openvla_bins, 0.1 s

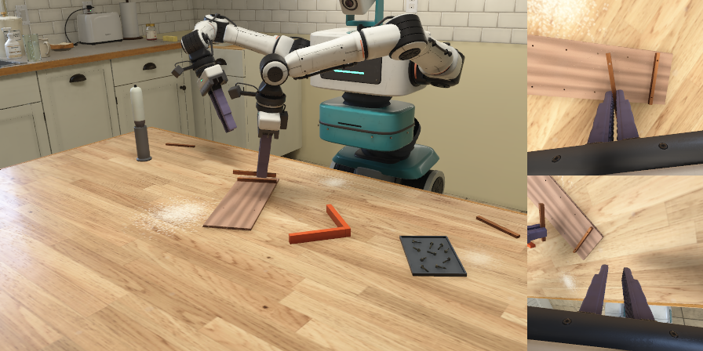R -96 -140 1489, 39 92 1, -30 11 95, 24. L -4 -11 1289, -10 88 47, -3 -48 88, 6. Base. Camera 1275, -3 -94 -35

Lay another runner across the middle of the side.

116 126 143 137 137 134 48 123 136 125 121 143 127 0 128 128 128
